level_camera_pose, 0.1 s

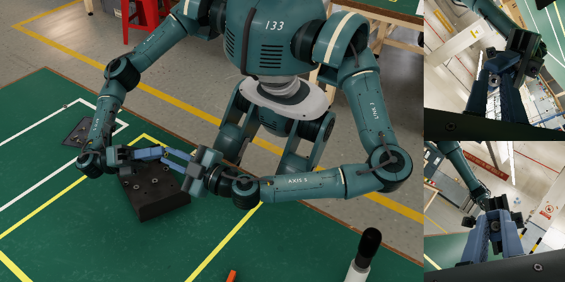R -129 663 730, 92 -36 -18, -39 -71 -59, 15. L -111 665 716, -83 0 55, -39 71 -59, 15. Base. Camera 867, -1 65 76, 100 1 0
R468666432592464482461429441015 L472666429417500555461571441015 B500500500

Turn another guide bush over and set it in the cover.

R468666432592464482461429441030 L472666429417500555461571441000
